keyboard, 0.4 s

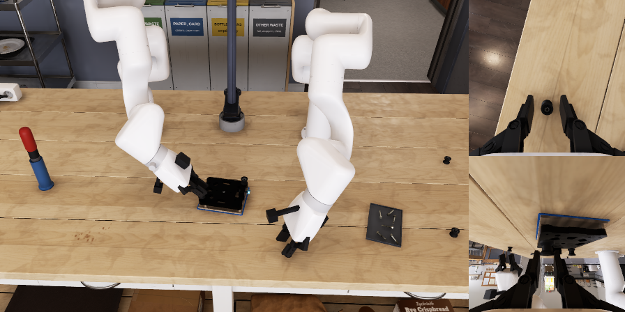R -113 854 910, 70 71 -3, 4 0 100, 21. L 136 879 721, -41 91 -9, -22 0 98, 40. Camera 936, 0 63 78, 100 1 0

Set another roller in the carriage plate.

R> f5 x11 L> d5 f8 w1 k2 j9
